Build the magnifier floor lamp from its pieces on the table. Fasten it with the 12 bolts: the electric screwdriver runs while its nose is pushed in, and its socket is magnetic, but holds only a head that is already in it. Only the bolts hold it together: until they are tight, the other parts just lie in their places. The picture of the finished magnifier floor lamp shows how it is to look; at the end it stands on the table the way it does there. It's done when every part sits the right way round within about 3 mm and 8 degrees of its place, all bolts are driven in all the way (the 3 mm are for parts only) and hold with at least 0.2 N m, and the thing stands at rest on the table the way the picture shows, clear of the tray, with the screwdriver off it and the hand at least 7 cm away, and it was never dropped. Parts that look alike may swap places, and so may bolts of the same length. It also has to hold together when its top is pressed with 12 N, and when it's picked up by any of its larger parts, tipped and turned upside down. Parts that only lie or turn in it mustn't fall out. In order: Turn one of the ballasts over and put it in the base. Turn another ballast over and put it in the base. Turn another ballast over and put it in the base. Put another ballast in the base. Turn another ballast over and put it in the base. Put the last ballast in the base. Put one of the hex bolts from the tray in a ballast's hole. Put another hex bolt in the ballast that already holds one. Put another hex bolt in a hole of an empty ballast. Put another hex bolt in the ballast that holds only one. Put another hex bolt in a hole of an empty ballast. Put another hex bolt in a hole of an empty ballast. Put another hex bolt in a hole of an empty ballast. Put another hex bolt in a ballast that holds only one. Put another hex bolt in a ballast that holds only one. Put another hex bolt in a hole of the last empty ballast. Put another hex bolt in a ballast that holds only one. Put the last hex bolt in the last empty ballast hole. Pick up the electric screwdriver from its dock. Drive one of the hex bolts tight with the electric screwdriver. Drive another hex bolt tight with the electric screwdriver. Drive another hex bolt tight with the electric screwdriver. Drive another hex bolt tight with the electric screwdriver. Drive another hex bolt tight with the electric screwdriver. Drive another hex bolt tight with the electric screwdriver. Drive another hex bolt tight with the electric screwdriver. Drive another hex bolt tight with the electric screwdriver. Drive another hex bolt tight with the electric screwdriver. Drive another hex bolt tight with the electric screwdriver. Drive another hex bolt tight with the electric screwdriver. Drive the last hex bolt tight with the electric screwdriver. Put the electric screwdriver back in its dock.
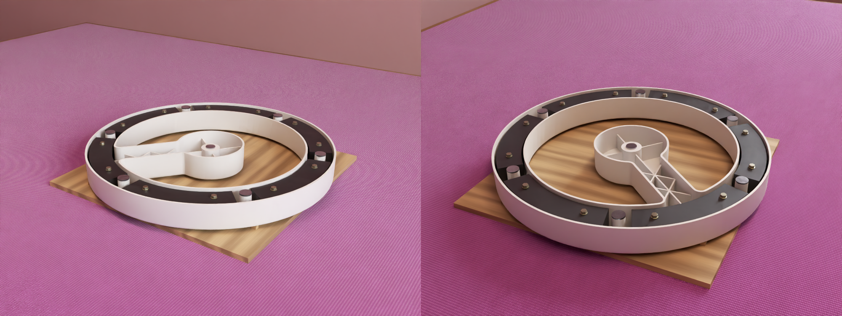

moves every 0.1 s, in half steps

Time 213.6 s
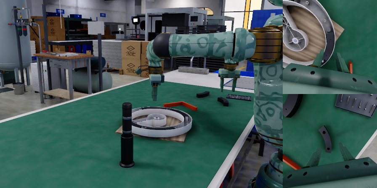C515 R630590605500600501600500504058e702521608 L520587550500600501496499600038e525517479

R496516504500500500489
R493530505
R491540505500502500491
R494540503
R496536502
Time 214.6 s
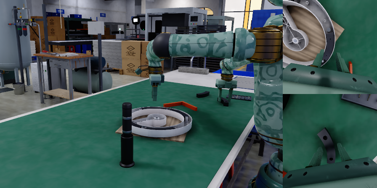C515 R628605606500600500600500503047e697528608 L520587550500600501496499600038e525517479

R502502500500500500494
R500498500500500500460
R500498500500500500460
R500498500502500500490
R500498500502500500490
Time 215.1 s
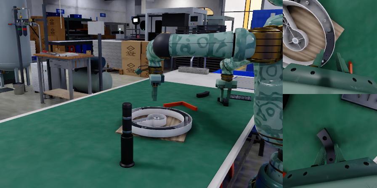C515 R628605607500600500600500503027e698529608 L520587550500600501496499600038e525517479

R500498500500500500490
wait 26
R500492498 L504498498500502498500
R500482498 L508496499502504496500
R498464496500500502500 L512494497509506493505
R493442491498498504500 L520490498513508489500
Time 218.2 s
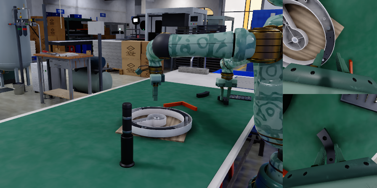C515 R628602606500600500600500503027e698527608 L522586550503600504499496600038e524518477

R485436485491494509500 L528488497516512483503
R474448474484490519500 L534486499520516480500
R467464465482486524500 L538484499524518480500
R465472461482486526500 L538484499524518480500
R467472461480486526500 L536482499524516480503
